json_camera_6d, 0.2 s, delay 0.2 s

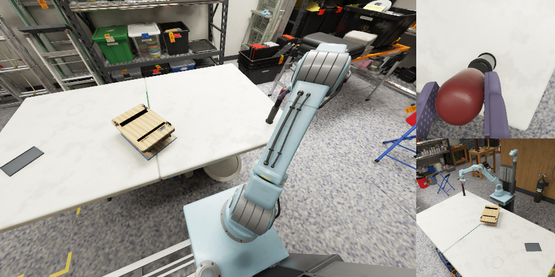R 402 -245 732, -36 30 88, 64 -60 47, 44. Base. Camera 625, 0 -62 -78
{"arm": {"position": [0.402, -0.245, 0.732], "rotation": [-0.675, -0.738, -0.023, 0.645, -0.604, 0.469], "gripper": 0.044}, "base": [0.000, 0.000, 0.000]}

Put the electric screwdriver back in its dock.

{"arm": {"position": [0.402, -0.245, 0.732], "rotation": [-0.680, -0.733, -0.023, 0.638, -0.608, 0.472], "gripper": 0.046}, "base": [0.000, 0.000, 0.000]}
